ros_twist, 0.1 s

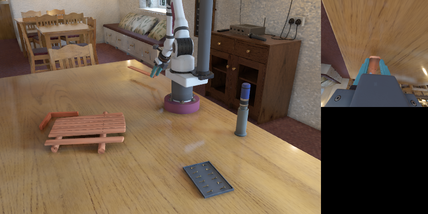R -44 -374 54, 12 -57 -81, 98 20 0, 31. Camera 664 1038 550, -43 -81 -41, -88 47 -1

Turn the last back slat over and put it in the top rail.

twist: {linear: {x: 0.020, y: 0.002, z: 0.177}, angular: {x: -0.38, y: -0.31, z: 0.36}}
gripper: {position: 0.021}
